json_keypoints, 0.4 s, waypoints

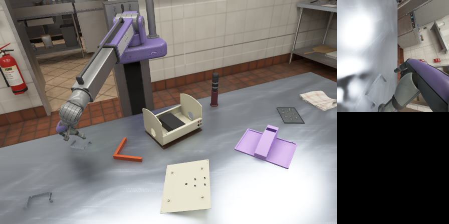R 574 -431 71, -35 29 -89, -58 -82 -4, 59, tips 15 -6 121, 16 100 120, 6 37 87, -9 31 78, -18 32 70. Base. Camera 1535 -268 711, -80 26 -53, 34 94 -6
{"arm": {"points": [615.9, -465.2, 178.2, 596.9, -398.4, 72.6, 551.3, -463.1, 69.6], "thumb": [15.0, -5.9, 121.5], "index": [15.5, 100.0, 119.7], "middle": [6.3, 36.7, 87.1], "ring": [-8.9, 31.5, 78.4], "little": [-18.0, 32.3, 70.3]}, "base": [0.0, 0.0, 0.000]}

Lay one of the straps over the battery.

{"arm": {"points": [616.1, -467.8, 176.7, 597.1, -400.8, 71.2, 551.6, -465.4, 68.1], "thumb": [14.9, -6.8, 122.0], "index": [15.5, 100.3, 119.9], "middle": [6.3, 36.4, 87.2], "ring": [-8.9, 31.2, 77.7], "little": [-17.4, 32.8, 71.2]}, "base": [1.1, -17.6, 0.000]}
